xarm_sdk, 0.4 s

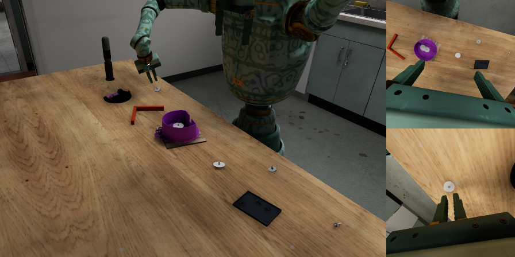R 368 -363 65, -34 -14 -93, 92 -28 -29, 13. L 398 208 407, 0 0 -100, 0 100 0, 110. Base. Camera 1037 912 649, -50 -70 -52, -82 57 2
right.set_servo_cartesian([367.7, -363.0, 65.4, -162.7, 12.9, 77.1])
right.set_gripper_position(101)
left.set_servo_cartesian([398.3, 207.7, 407.1, 180.0, 0.1, -179.9])
left.set_gripper_position(850)
base.move(0.0, 0.0, 0.0)

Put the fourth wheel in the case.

right.set_servo_cartesian([366.9, -363.6, 62.3, -163.2, 13.1, 76.9])
left.set_servo_cartesian([398.0, 207.8, 407.3, 180.0, 0.1, -179.9])
